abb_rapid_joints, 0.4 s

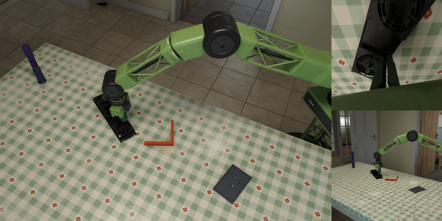R joints 13 63 62 1 59 -165, 1053 -230 22, -7 4 -100, -48 -88 0, 6. Torso joints 605. Base. Camera 1068 584 1084, -16 -60 -78, -97 25 0
MoveAbsJ [13.4,63.3,62.4,1.4,58.8,-165.5], vmax, fine, tool0;
g_MoveTo 6.0;
Set_torso [605.0];
Set_base [0.0,0.0,0.0];

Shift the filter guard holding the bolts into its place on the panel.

MoveAbsJ [13.4,63.3,62.3,1.4,58.8,-165.5], vmax, fine, tool0;
g_MoveTo 0.0;
